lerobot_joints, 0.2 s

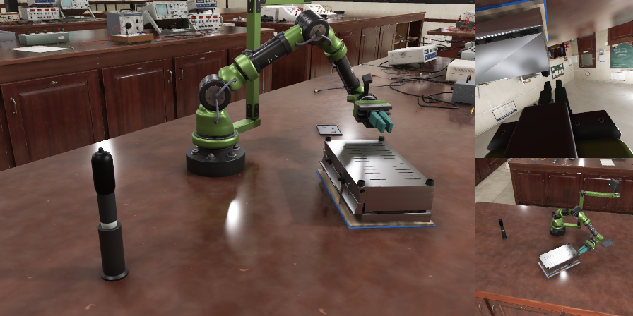R joints -43 52 23 91 -133 131 -83, 387 256 132, 70 -69 -18, 71 71 0, 10. Camera 789 -906 479, -58 74 -35, 79 62 0
{"j1.pos": -43.3, "j2.pos": 52.5, "j3.pos": 23.4, "j4.pos": 91.3, "j5.pos": -132.6, "j6.pos": 131.3, "j7.pos": -82.7, "grip.pos": 11}

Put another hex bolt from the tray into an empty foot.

{"j1.pos": -39.4, "j2.pos": 51.6, "j3.pos": 28.0, "j4.pos": 85.9, "j5.pos": -128.6, "j6.pos": 126.1, "j7.pos": -85.9, "grip.pos": 11}
